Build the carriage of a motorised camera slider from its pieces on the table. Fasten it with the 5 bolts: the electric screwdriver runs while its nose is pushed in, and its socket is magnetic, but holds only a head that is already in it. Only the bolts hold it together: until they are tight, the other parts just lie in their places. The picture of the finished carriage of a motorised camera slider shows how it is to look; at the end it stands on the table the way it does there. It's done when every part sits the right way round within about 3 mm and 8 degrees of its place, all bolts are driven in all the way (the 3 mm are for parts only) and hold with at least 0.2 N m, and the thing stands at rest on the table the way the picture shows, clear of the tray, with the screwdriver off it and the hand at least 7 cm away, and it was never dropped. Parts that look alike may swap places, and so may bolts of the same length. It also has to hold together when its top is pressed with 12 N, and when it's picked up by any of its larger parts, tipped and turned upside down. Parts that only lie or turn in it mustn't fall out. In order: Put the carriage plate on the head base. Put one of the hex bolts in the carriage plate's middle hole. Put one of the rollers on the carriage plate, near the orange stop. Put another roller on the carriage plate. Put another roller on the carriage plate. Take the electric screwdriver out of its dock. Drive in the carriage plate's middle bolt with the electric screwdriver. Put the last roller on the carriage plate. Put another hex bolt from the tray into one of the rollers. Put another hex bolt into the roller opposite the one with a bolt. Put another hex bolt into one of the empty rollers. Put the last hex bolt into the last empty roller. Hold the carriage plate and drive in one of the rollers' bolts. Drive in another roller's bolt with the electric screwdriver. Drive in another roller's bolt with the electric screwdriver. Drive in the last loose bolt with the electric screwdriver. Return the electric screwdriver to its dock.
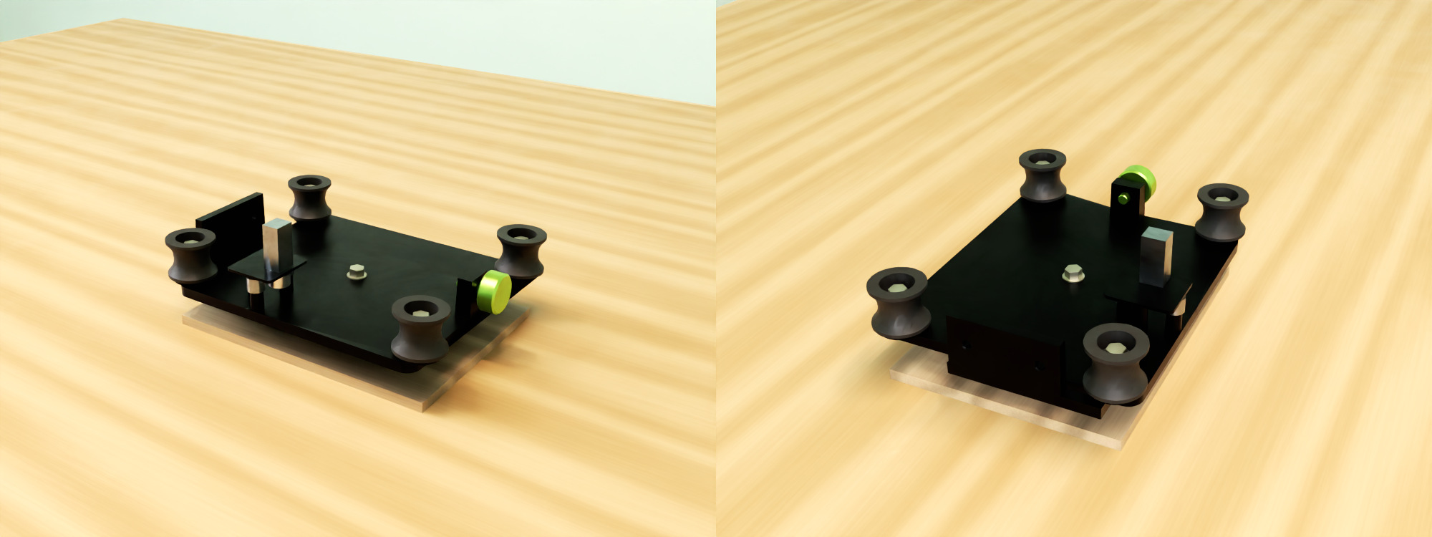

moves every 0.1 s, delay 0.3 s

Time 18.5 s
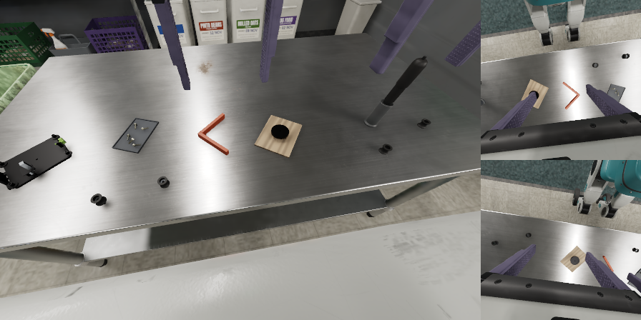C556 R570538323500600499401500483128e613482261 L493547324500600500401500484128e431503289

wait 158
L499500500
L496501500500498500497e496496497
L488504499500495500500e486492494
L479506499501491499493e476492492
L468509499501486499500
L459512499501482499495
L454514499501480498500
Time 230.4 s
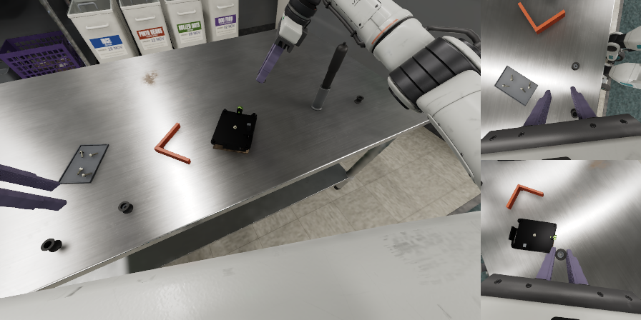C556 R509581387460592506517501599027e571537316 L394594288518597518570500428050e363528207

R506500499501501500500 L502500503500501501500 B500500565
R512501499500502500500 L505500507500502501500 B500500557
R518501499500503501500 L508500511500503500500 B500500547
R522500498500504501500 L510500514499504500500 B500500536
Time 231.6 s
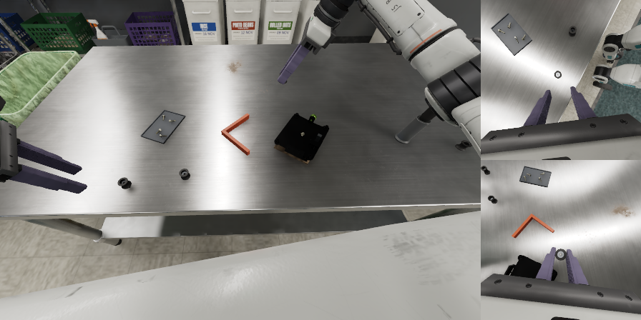C555 R534581384461591512529500596027e589542311 L406595301520597515560500420050e365543221

R502500500500501500500
R500499500 L500500500
hold
hold
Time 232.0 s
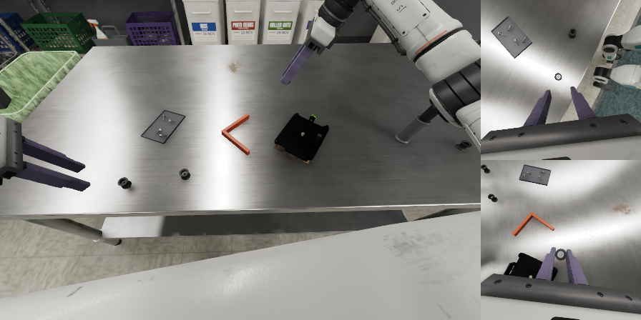C555 R535581384462592511529501596027e589542311 L407595302520597515559500420050e366544222

hold
hold
R500500500
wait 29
R500501499500501500500
R500502496500502500500
R499505490500505500500
R498509482499510499500
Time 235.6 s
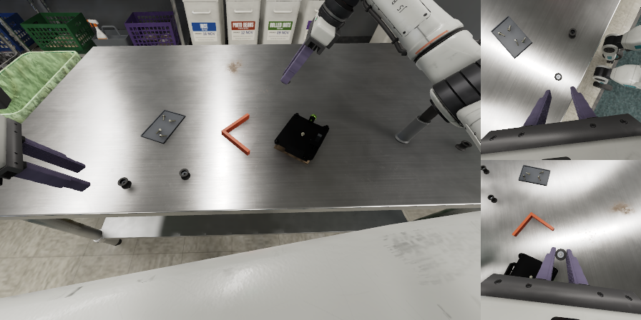C555 R535581384462592512530501595027e590542311 L407595301520597515559500420050e365544222

R497514473499515499500
R495517466499518500500
R495519462499520500500
R495519460499521500500
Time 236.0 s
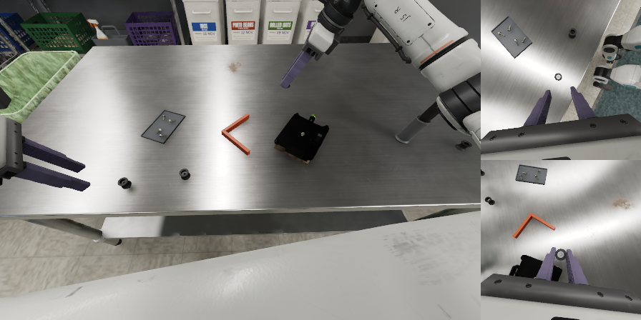C555 R534584379464592515538500592027e595545308 L407595301520597515559500420050e366544222

R495520459499521501500
R496520462500520501500
R497520467500518501500
R497519473499514501500
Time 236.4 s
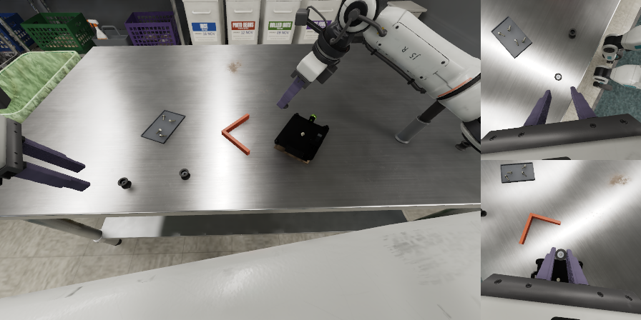C555 R532591363470592525564500577027e606551300 L407595301520597515559500420050e365544222

R498516483499509501500
R499512491500505500500
R499507496
hold
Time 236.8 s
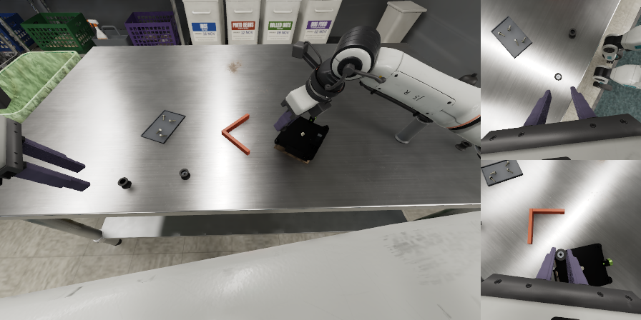C555 R531600348476592532582501558027e611555295 L407595301520597515559500420050e365544222

R500500501
hold
R500500500
R500500500
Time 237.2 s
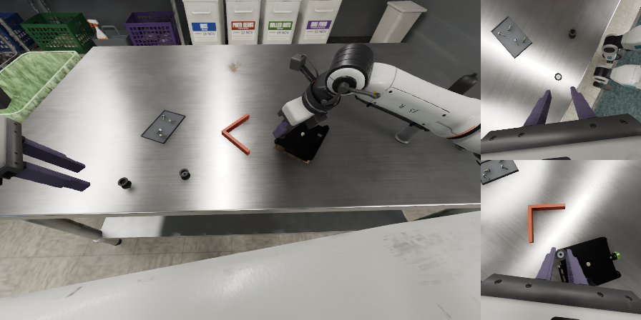C555 R531603346478592533584501554027e612556294 L407595301520597515559500420050e365544222

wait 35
R500501500
R499503501
R498507501
R497512500
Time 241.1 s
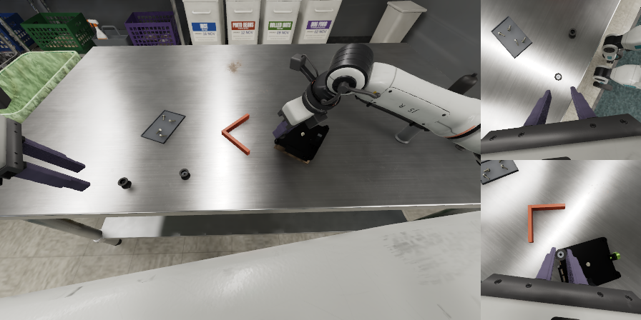C555 R531603346478592533584501554027e612556294 L407595301520597515559500420050e365544222

R498514500
R499512500
R500508500
R500506499
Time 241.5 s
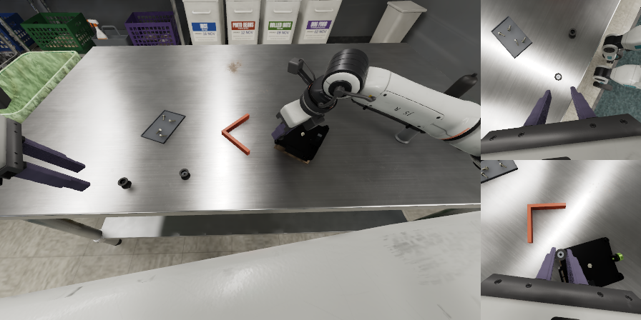C555 R530606346478592533584501554027e611558294 L407595301520597515559500420050e365544222

hold
R500501500
hold
R500500500500501500516
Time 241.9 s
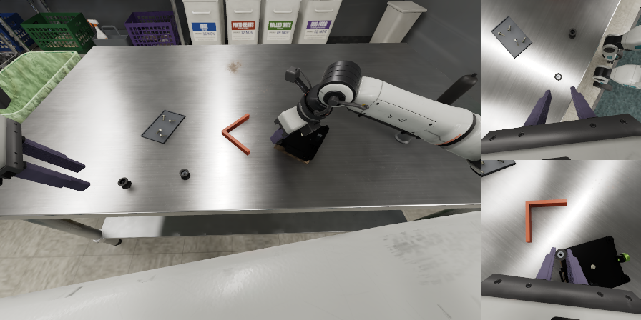C555 R530611346478592533584501554027e611559293 L407595301520597515559500420050e365544222

hold
hold
hold
hold
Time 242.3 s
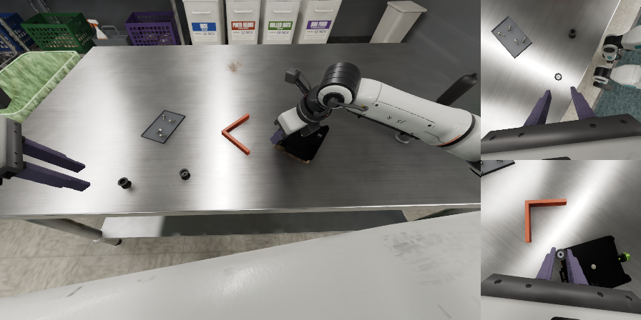C555 R530611346478592534585501553027e611559293 L407595301520597515559500420050e365544222

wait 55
R500499500
R500497500
R500490500
R500483500
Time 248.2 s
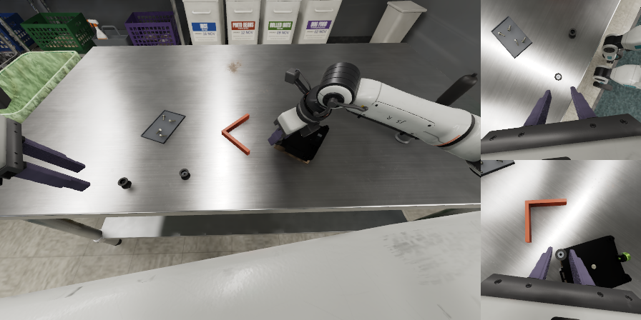C555 R530611346478592534585501553043e611559293 L407595301520597515559500420050e365544222

R499476500500499500500
R495472499500498500504
R487474496500496500500
R478480492499494499500
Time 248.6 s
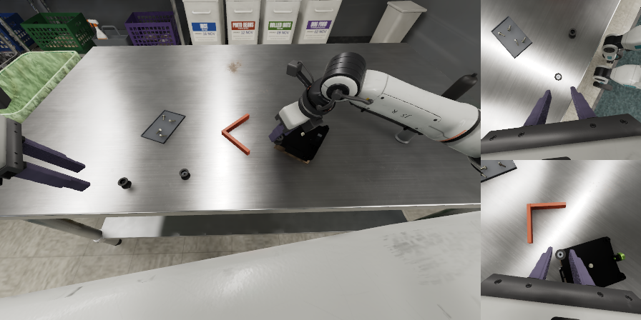C555 R530605346478592534585501553043e611558294 L407595301520597515559500420050e365544222

R468489487499490499500
R459496484499487499504
R454499481499486499500
R452500481499485499504
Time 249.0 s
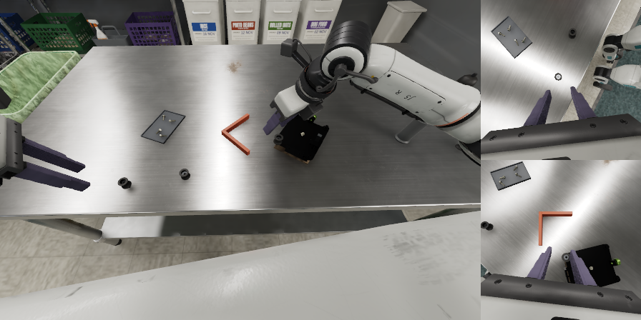C555 R522595344476592531580501560047e607555298 L407595301520597515559500420050e365544222

R452500481500485500500
R452500481500485500503
R451500480500485501500
R451499480500485501504
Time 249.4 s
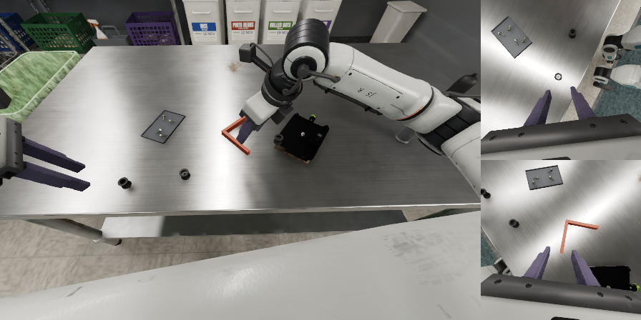C555 R503595335471593524565500576055e593556306 L407595301520597515559500420050e366544222

R452499481500485501500
R451500481500485501503
R453502482501485502500
R457503484501487502500
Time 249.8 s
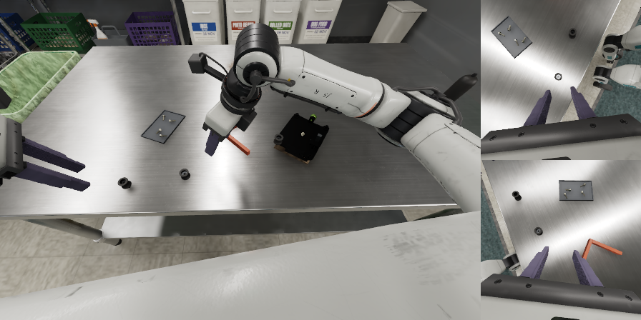C555 R479595326466593516544500590062e572557313 L407595301520597515559500420050e365544222

R467509488501490501500
R476516491500493501500
R487523495500496501500
R495526499500498501504
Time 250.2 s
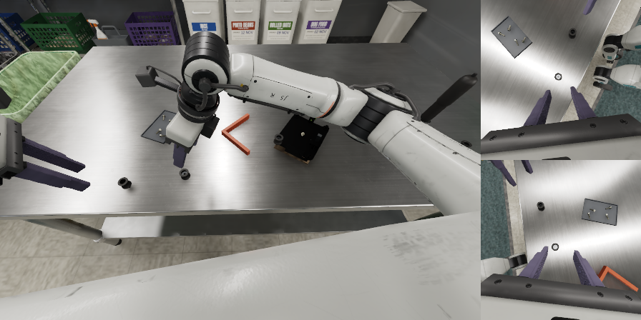C555 R462596319462592510527500596065e560557314 L407595301520597515559500420050e365544222

R499523500
R500517500
R501510500
R501504500500500500497
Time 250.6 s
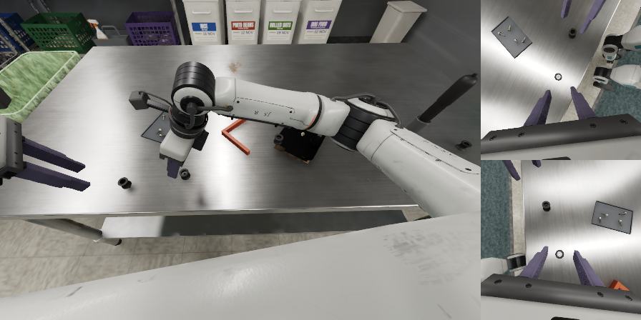C555 R457606317461592508522501598065e555560312 L407595301520597515559500420050e365544222

hold
R500500500
hold
hold
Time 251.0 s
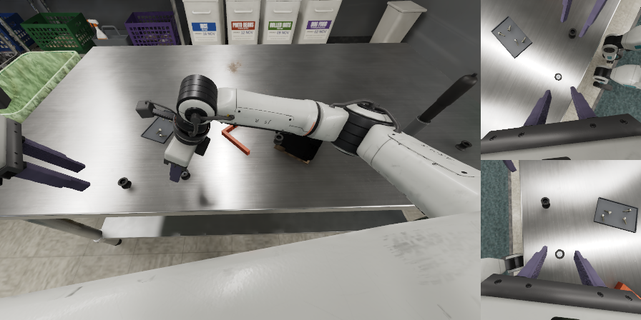C555 R458610317461592508522501598066e556563311 L407595301520597515559500420050e365544222

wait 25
R500500500500500500495
R500501500
R499503500500500500482
R499507500
R499511499500500500485
R499515499
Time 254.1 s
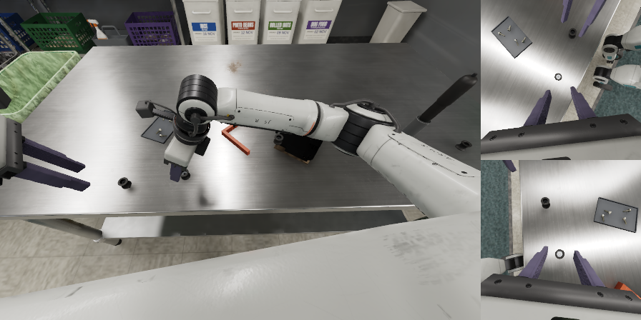C555 R457610317461592508522501598066e556563311 L407595301520597515559500420050e365544222

R500517500
R500514500
R500510501
R500505500
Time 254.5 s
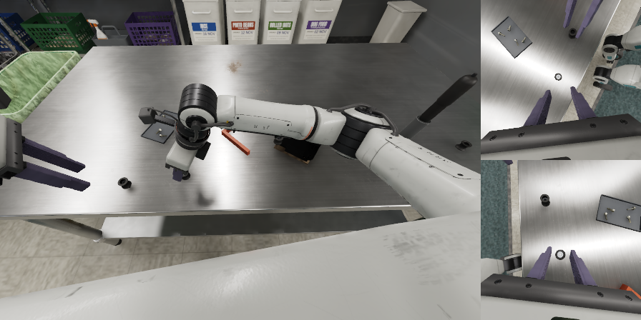C555 R457614317461592508522501598047e556565310 L407595301520597515559500420050e365544222

R500502500
hold
R500500500500500500460
R500500499500500500460
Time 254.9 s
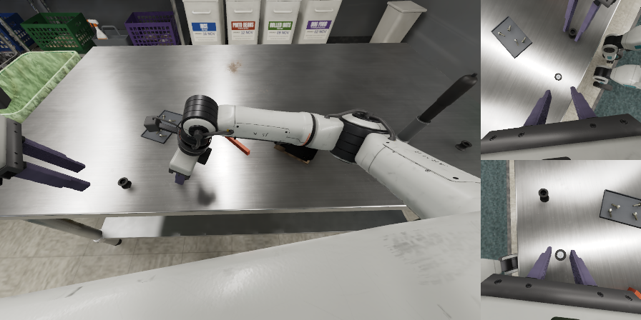C555 R457619317461592508522501598047e556567309 L407595301520597515559500420050e365544222

R500500500500500500460
R500500500500500500460
R500500500500500500490
R500500500500500500490
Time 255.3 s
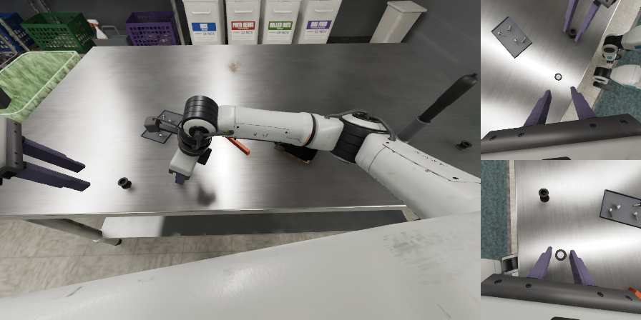C555 R457619317461592508522501598034e556567309 L407595301520597515559500420050e365544222

R500500500500500500490
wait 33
R500499500
R500497500
R502492500
R505487501
R513484502500498500500
R524483503500496500500
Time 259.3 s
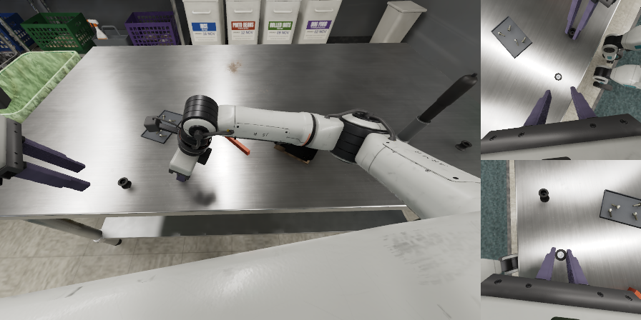C555 R457618317461592508522501598027e556567309 L407595301520597515559500420050e365544222

R536486504500494500500
R544490505500493499500
R548493506499492499500
R550494507499492499500
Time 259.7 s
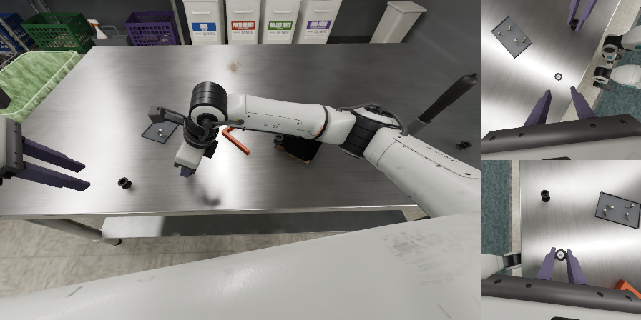C555 R463612318461592507519500598027e562564311 L407595301520597515559500420050e366544222

R551495506499492499500
R550494506499492499500
R550494506499492499500
R551494506500492499500
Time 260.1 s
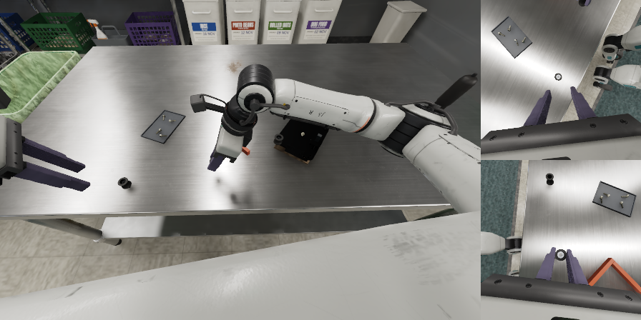C555 R486608321460592503506500600027e587561308 L407595302520597515559500420050e365544222

R551495506500492500500
R551495506499492500500
R551494506499492500500
R550494506500492500500
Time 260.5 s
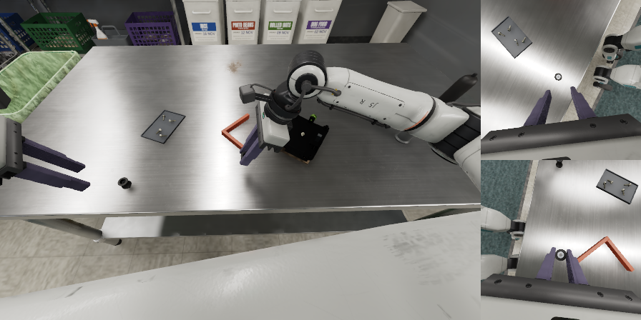C555 R505605324461592498496500600027e601557302 L407595301520597515559500420050e365544222

R550494506500492499500
R550494506500492499500
R546497506500492500500
R540500505500493500500
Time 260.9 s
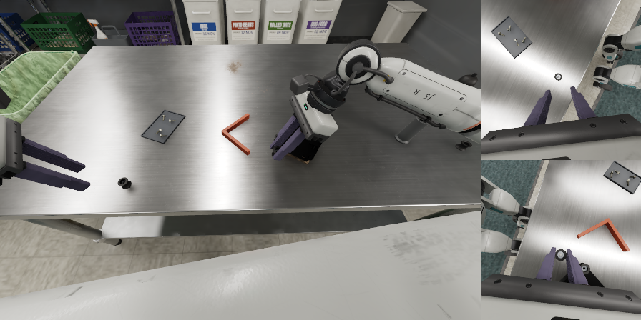C555 R528603327461592493484500599027e616553291 L407595301520597515559500420050e365544222

R528504503499495500500
R517506502
R508506501500499499500
R503503501
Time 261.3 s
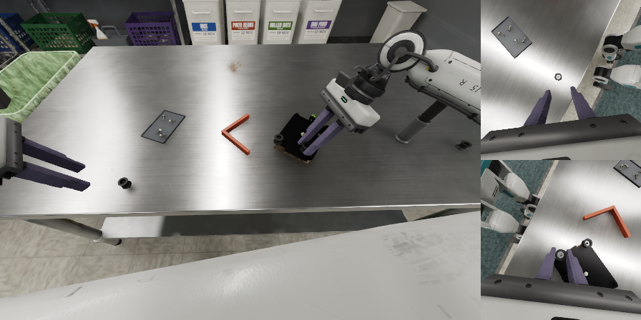C555 R547601330461592489472500596027e624548283 L407595301520597515559500420050e365544222

hold
hold
hold
hold
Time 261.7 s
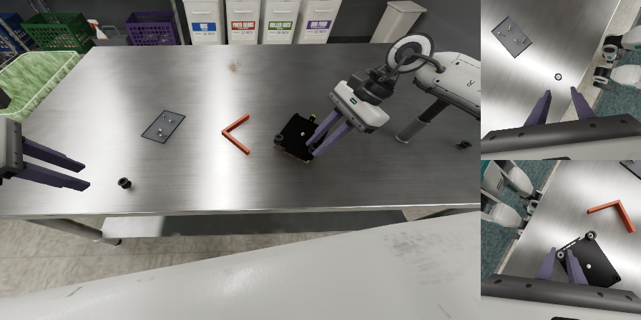C555 R552603330462592488470501595027e625548281 L407595301520597515559500420050e365544222

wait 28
R500501500
R500503500
R500508500
R500513500
R500514500
R500512500
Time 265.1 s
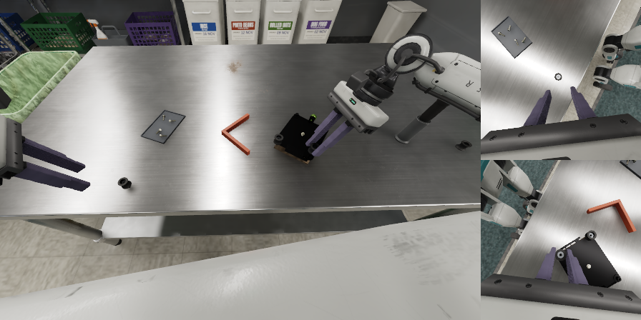C555 R552604331462592488470501595027e625548281 L407595301520597515559500420050e365544222

R500508500
R500505500
hold
R500501500
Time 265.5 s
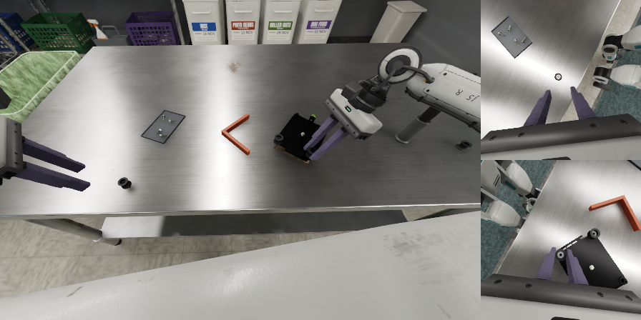C555 R552609331462592488470501595027e625550281 L407595301520597515559500420050e365544222

hold
R500501499500500500515
hold
R501500500
hold
